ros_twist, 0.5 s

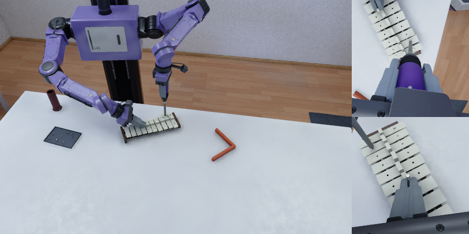R 548 190 48, 1 75 -67, 100 0 1, 2. L 479 298 191, -1 -2 -100, -96 26 0, 37. Base. Camera 1466 341 1040, -70 1 -72, 2 100 -1

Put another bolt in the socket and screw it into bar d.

right_twist: {linear: {x: 0.000, y: 0.000, z: 0.000}, angular: {x: 0.00, y: 0.00, z: 0.00}}
right_gripper: {position: 0.000}
left_twist: {linear: {x: 0.005, y: 0.005, z: -0.001}, angular: {x: 0.00, y: 0.00, z: 0.00}}
left_gripper: {position: 0.027}
cmd_vel: {linear: {x: 0.000, y: 0.000}, angular: {z: 0.000}}
